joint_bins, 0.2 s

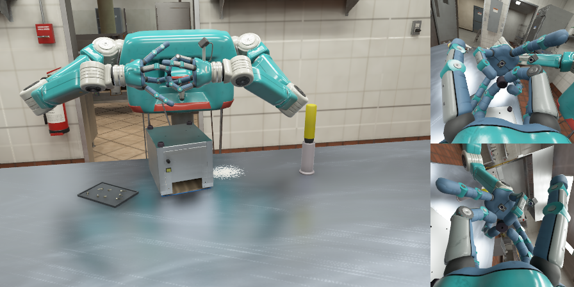R joints 52 47 -38 105 136 -39 1, 456 -36 1093, 0 100 0, 87 0 49, 28, tips 0 -21 111, 89 0 114, 0 20 111, -88 0 115. L joints 52 28 -33 101 -71 42 -73, 455 -49 1092, 0 -100 0, -50 0 87, 14, tips 0 14 111, 78 0 121, 0 -13 111, -86 0 117. Torso joints 398. Base. Camera 1452 -34 1229, -94 11 -33, 13 99 -2

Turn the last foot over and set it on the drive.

128 128 128 128 128 128 128 57 128 128 128 130 128 127 128 128 128 125 128 125 128 128 128 128 128 128 128 0 128 128 128 128 128 128 128 128 128 128 128 128 128 128 128 128
